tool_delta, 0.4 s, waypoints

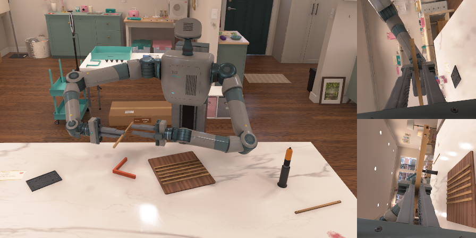R -259 786 1370, 98 0 -21, 0 100 0, 8. L -206 787 1422, -98 0 21, 0 100 0, 26. Base. Camera 1775, 1 45 89, 100 -3 0

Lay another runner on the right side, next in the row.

R500500500500500500492 L500499522500500500500 B500500500
